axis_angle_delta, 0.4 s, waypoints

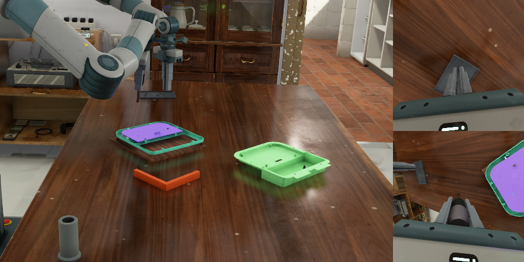R 468 20 158, -8 49 -87, -13 -87 -47, 35. L 562 427 34, 0 -1 -100, 72 -69 1, 7. Base. Camera 568 -1876 654, 5 94 -33, 100 -4 4

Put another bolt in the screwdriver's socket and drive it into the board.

right position: -0.4 1.2 -1.5; rotation: 0.98 -0.22 0.00 0.4; gripper: 2.5
left position: 0.0 0.0 0.0; gripper: 0.9
base: 0.0 0.0 0.0
